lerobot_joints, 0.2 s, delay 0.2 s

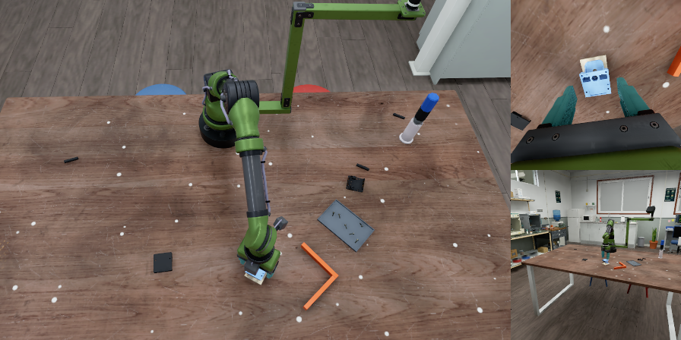R joints -16 45 -9 73 -13 73 16, 515 94 78, 0 0 -100, 50 86 0, 68. Camera 773 56 1013, -51 4 -86, 4 100 2
{"j1.pos": -15.7, "j2.pos": 44.9, "j3.pos": -8.7, "j4.pos": 73.4, "j5.pos": -13.5, "j6.pos": 73.5, "j7.pos": 15.7, "grip.pos": 72}

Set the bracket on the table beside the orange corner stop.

{"j1.pos": -15.4, "j2.pos": 47.1, "j3.pos": -8.3, "j4.pos": 74.7, "j5.pos": -11.8, "j6.pos": 69.1, "j7.pos": 17.1, "grip.pos": 72}
